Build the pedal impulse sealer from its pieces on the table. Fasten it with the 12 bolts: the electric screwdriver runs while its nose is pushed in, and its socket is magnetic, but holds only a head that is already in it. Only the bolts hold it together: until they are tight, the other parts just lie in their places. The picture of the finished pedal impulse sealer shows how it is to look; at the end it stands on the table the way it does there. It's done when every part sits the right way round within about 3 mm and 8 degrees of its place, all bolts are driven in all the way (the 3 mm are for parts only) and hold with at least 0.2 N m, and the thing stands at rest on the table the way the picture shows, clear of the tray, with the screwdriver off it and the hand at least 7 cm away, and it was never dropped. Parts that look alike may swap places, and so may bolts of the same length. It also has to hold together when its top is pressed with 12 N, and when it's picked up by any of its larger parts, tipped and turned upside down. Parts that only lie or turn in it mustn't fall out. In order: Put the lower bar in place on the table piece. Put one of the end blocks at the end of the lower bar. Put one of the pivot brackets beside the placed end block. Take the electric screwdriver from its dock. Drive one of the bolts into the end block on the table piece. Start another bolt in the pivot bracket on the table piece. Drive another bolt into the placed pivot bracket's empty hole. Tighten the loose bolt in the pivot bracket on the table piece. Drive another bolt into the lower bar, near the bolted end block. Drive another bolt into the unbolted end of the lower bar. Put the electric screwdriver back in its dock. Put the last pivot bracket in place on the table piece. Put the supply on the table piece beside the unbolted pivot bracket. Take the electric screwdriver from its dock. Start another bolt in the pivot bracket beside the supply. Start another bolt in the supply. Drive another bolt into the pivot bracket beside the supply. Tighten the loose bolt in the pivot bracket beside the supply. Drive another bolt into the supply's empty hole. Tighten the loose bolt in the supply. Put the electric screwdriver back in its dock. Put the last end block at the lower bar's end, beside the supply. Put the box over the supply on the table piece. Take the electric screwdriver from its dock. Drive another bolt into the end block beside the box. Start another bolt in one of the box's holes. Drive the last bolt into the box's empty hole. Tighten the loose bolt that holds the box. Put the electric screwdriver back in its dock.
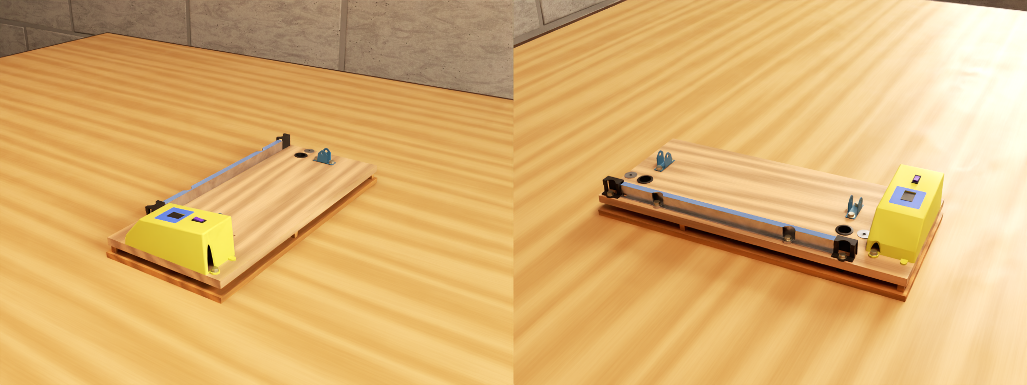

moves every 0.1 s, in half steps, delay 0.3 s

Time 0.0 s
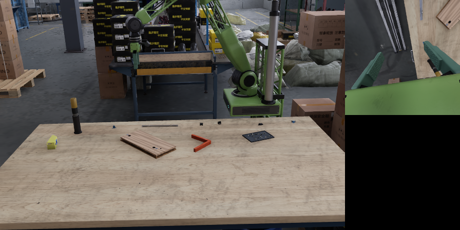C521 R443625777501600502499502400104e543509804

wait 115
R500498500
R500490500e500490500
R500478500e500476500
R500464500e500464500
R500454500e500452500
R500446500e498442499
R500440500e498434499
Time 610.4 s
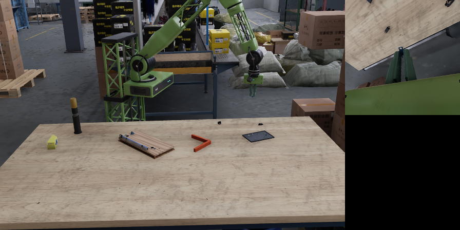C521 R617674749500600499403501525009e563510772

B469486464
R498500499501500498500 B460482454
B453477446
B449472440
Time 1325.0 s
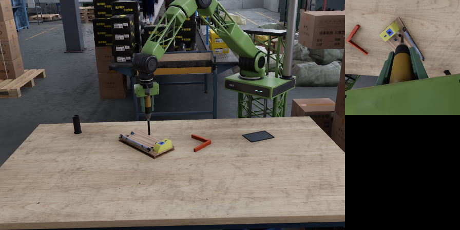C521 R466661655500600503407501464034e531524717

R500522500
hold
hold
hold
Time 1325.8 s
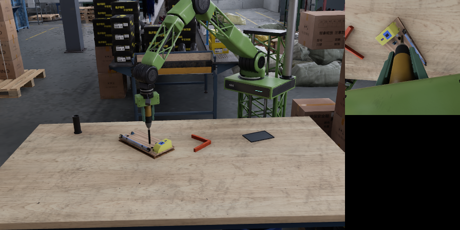C521 R466668655500600503407501464034e529529715

hold
hold
hold
hold
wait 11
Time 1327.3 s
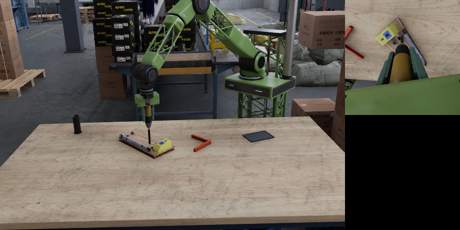C521 R466668655500600503407501464034e529529715

hold
hold
hold
hold
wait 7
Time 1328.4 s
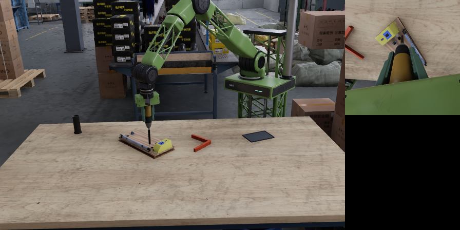C521 R466668655500600503407501464034e529529715

hold
hold
hold
hold
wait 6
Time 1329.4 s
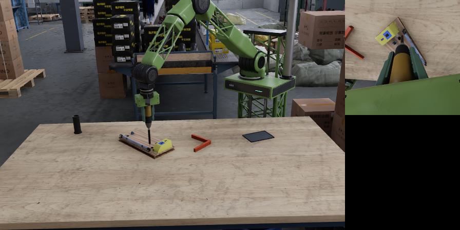C521 R466668655500600503407501464034e529529715

hold
hold
hold
hold
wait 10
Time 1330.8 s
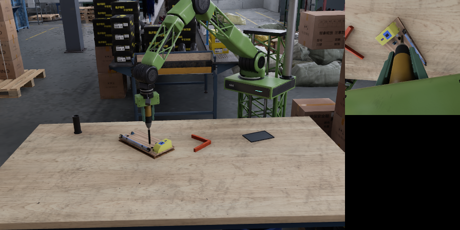C521 R466668655500600503407501464034e529529715

hold
hold
hold
hold
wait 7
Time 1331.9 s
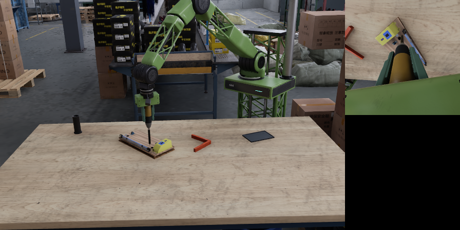C521 R466668655500600503407501464034e529529715

hold
hold
hold
hold
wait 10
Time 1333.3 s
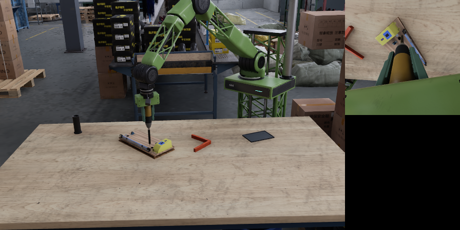C521 R466668655500600503407501464034e529529715

hold
hold
hold
hold
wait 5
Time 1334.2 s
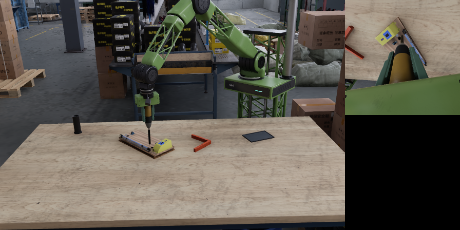C521 R466668655500600503407501464034e529529715

hold
hold
hold
hold
hold
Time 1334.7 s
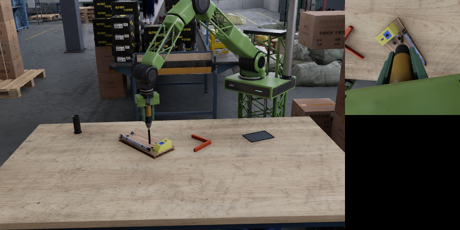C521 R466668655500600503407501464034e529529715

R500500500
R502502497
R504504491
R507506486
R508508481
R509510480
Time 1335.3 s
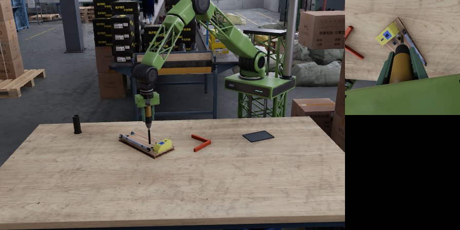C521 R466669655500600503407501464034e529530714

R510510482
R510508490
R507508493
R507506497
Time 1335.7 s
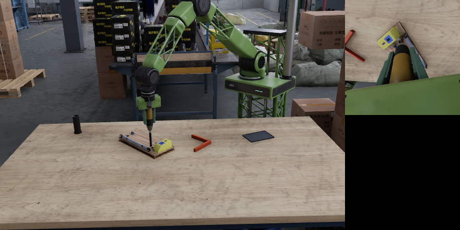C521 R468671650500600503407501464034e530532711

R504502501
R503498502
hold
hold
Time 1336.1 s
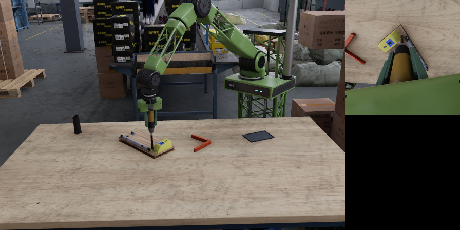C521 R469673649500600503407501464034e530532710

hold
hold
hold
hold
hold
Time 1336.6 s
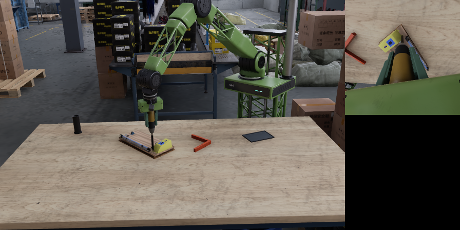C521 R470673649500600503407501464034e530532710

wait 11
R499500502
R499502502
hold
R500500500
R500500500
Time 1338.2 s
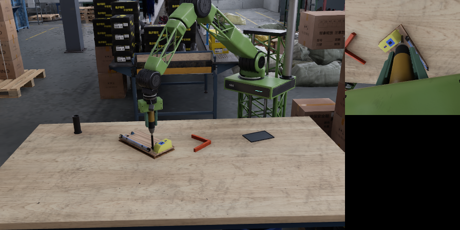C521 R469673650500600503407501464034e530533710

R500502500
R500502500
hold
R500500500
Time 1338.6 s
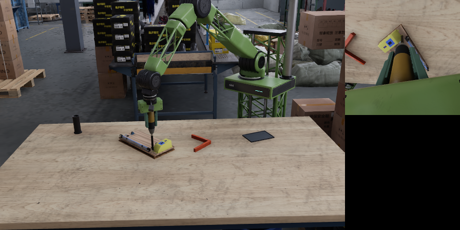C521 R469674650500600503407501464034e530533710

R500500500
R499502502
R499502502
R500502500
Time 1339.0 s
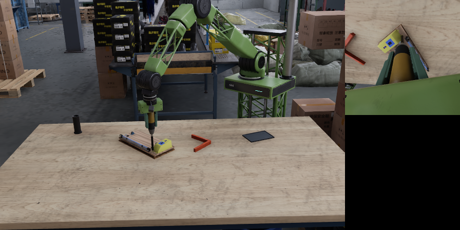C521 R469675650500600503407501464034e529533710

hold
R500498500
hold
hold
hold
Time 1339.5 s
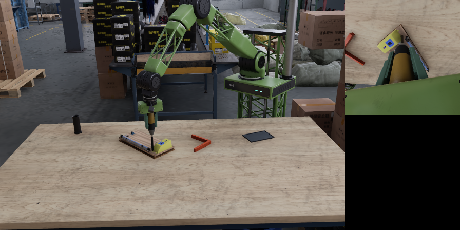C521 R469675650500600503407501464034e529534710

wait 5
R498500499
hold
R499500497
R501500496
R502500497
R504500498
R504500501
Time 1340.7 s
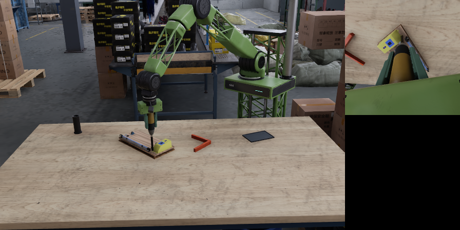C521 R469675649500600503407501464034e529534709

R502500504
R499500504
hold
R497500501
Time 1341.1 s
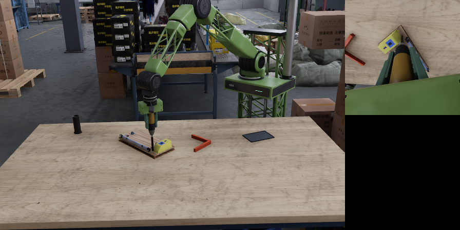C521 R470675649500600503407501464034e529534709

R496500499
R498500499
R501498498
hold
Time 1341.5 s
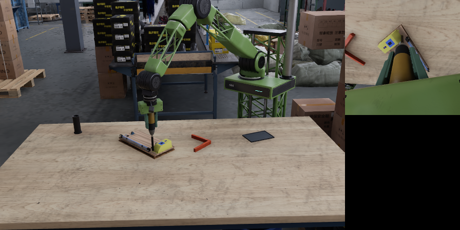C521 R469675650500600503407501464034e529534710

R501500498
R503500499
hold
R500502500
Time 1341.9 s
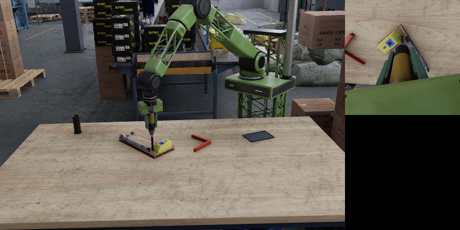C521 R469675649500600503407501464034e529534709

hold
R498504499
R500506500
R500508500
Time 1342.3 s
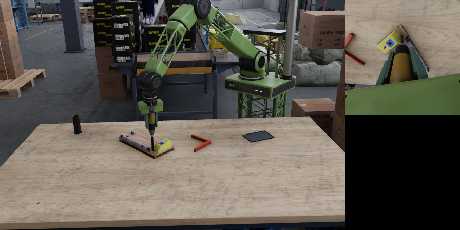C521 R469675649500600503407501464034e529534709

hold
R498506499
R498508499
hold
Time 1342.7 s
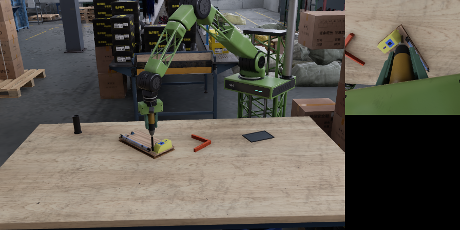C521 R469676649500600503407501464034e529534709

R500506500
R500506500
hold
hold
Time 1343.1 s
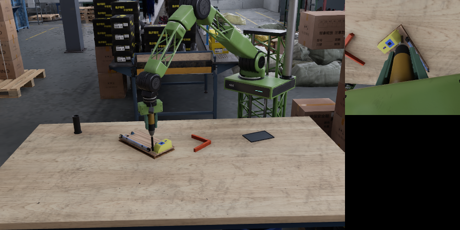C521 R469676649500600503407502464034e529535709

R500508500
hold
hold
hold
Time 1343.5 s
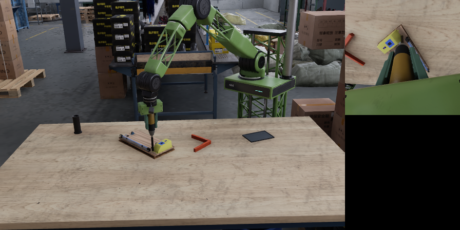C521 R469676649500600503407501464034e529535709

R500508500
hold
hold
hold
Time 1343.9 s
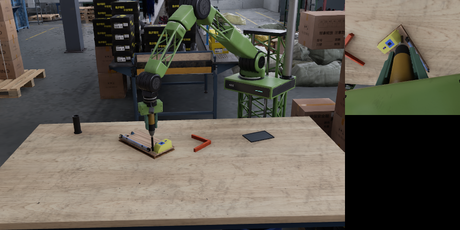C521 R469676650500600503407501464034e529535709

hold
R500508500
hold
hold
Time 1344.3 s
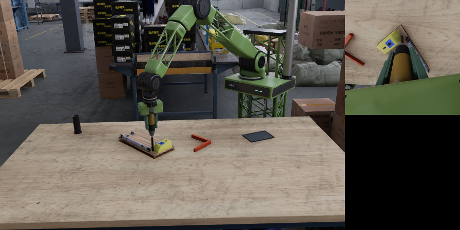C521 R469676650500600503407501464034e529535709

hold
R498508499
hold
R500508500
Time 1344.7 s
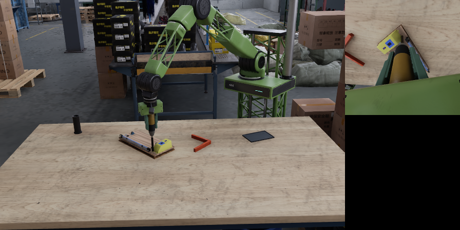C521 R469677650500600503407501464034e529535709

hold
hold
hold
R500508500
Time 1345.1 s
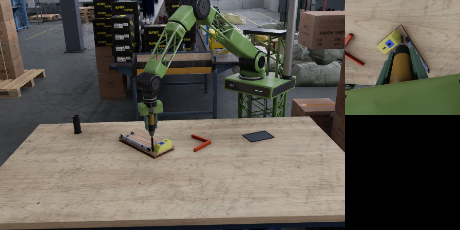C521 R469677650500600503407501464034e529535709

hold
hold
hold
hold
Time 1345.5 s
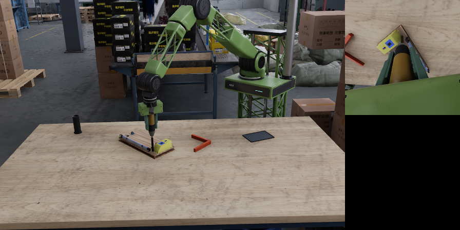C521 R469677650500600503407501464034e529535709

R500506500
R500502500
R500500500
R500500500
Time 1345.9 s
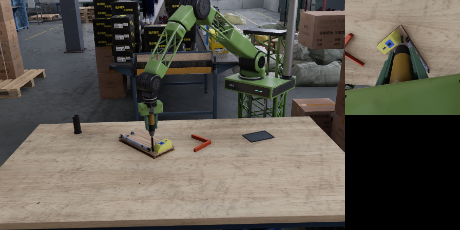C521 R469677650500600503407501464034e529535709

R500500500
R500498500
hold
hold
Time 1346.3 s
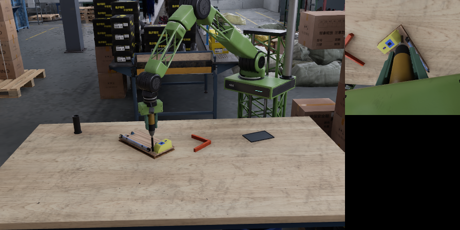C521 R469676650500600503407501464034e529534709

hold
hold
hold
hold
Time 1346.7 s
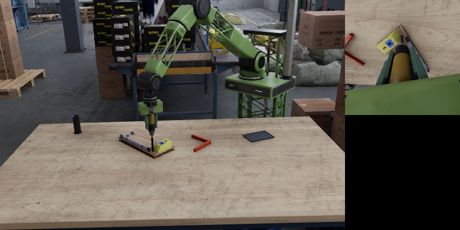C521 R469676650500600503407501464034e529534709

hold
hold
hold
hold
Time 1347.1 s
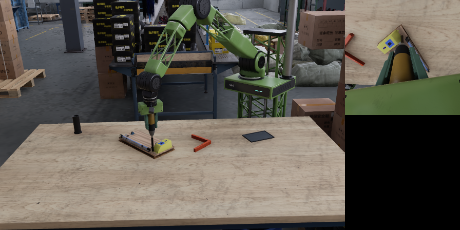C521 R469676650500600503407501464034e529534709

hold
hold
hold
hold
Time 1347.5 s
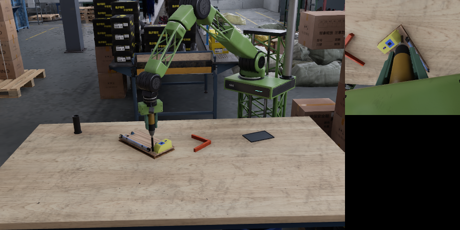C521 R469676650500600503407501464034e529534709

hold
hold
hold
hold
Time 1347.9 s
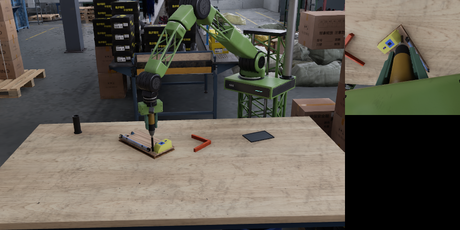C521 R469676650500600503407501464034e529534709

hold
hold
hold
hold
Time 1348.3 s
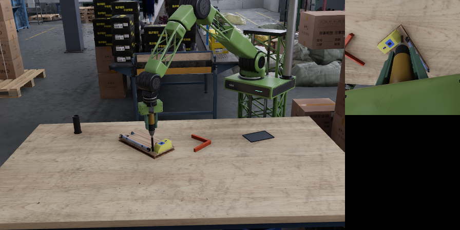C521 R469676650500600503407501464034e529534709

hold
hold
hold
hold
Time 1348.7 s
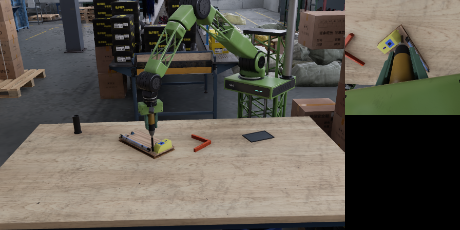C521 R469676650500600503407501464034e529534709

hold
hold
hold
hold
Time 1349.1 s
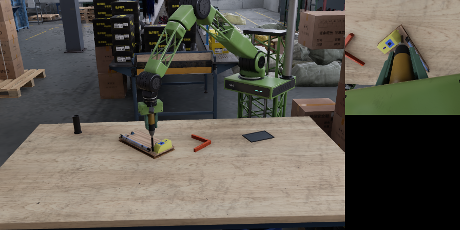C521 R469676650500600503407501464034e529534709

hold
hold
hold
hold
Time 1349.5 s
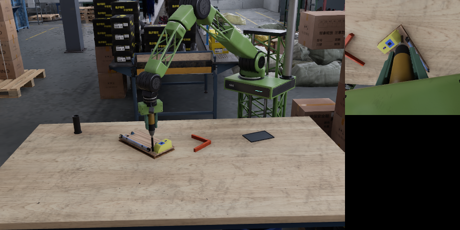C521 R469676650500600503407501464034e529534709

hold
hold
hold
hold
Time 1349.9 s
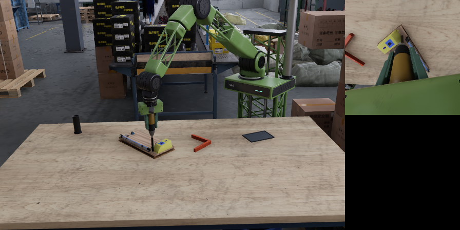C521 R469676650500600503407501464034e529534709

hold
hold
hold
hold
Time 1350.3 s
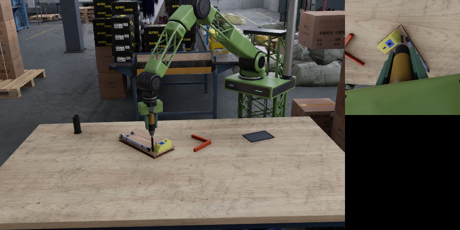C521 R469676650500600503407501464034e529534709

hold
hold
hold
hold
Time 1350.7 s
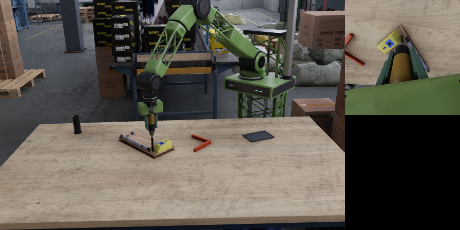C521 R469676650500600503407501464034e529534709

hold
hold
hold
hold
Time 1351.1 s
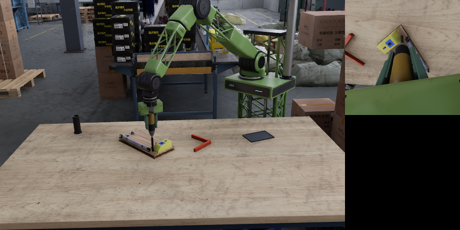C521 R469676650500600503407501464034e529534709

hold
hold
R498498499
R498498499503500499500
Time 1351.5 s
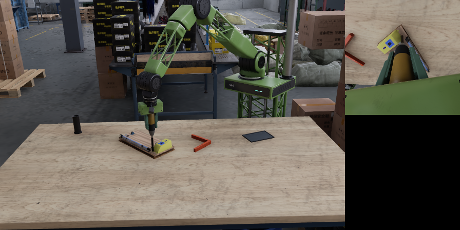C521 R469676650500600503407501464034e529534709

R495498497505500496500
R493498495506500495500
R490498493508500491500
R488500489510500490500
